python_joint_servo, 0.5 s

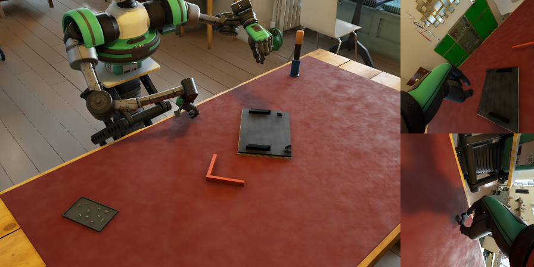R joints 58 17 -65 93 92 -91 -136, 357 94 792, 5 61 -79, -97 -15 -18, 14, tips 15 26 124, 15 68 125, 7 44 69, -9 40 61, -20 40 56. L joints 49 62 -17 121 57 -77 25, 545 273 1038, 26 0 -97, -95 20 -26, 2, tips 15 -35 125, 16 -59 125, 6 -44 74, -10 -40 66, -21 -39 59. Torso joints 206. Base. Camera 1487 -855 1720, -61 54 -58, 66 75 0
right.servo_j([1.009, 0.293, -1.139, 1.626, 1.598, -1.586, -2.382])
right.gripper.move(0.014)
right.move_thumb(0.015, 0.026, 0.124)
right.move_index(0.015, 0.068, 0.125)
right.move_middle(0.007, 0.044, 0.069)
right.move_ring(-0.009, 0.040, 0.061)
right.move_little(-0.020, 0.040, 0.056)
left.servo_j([0.860, 1.083, -0.291, 2.107, 0.992, -1.349, 0.429])
left.gripper.move(0.002)
left.move_thumb(0.015, -0.035, 0.125)
left.move_index(0.016, -0.059, 0.125)
left.move_middle(0.006, -0.044, 0.074)
left.move_ring(-0.010, -0.040, 0.066)
left.move_little(-0.021, -0.039, 0.059)
torso.move(0.206)
base.move(0.000, 0.000, 0.000)

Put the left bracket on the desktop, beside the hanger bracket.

right.servo_j([1.051, 0.290, -1.097, 1.680, 1.641, -1.635, -2.306])
right.gripper.move(0.000)
right.move_thumb(0.016, 0.034, 0.122)
right.move_index(0.016, 0.060, 0.123)
right.move_middle(0.007, 0.044, 0.065)
right.move_ring(-0.010, 0.041, 0.058)
right.move_little(-0.021, 0.041, 0.053)
left.move_thumb(0.015, -0.034, 0.125)
left.move_index(0.015, -0.059, 0.125)
left.move_middle(0.006, -0.043, 0.074)
left.move_little(-0.021, -0.039, 0.060)
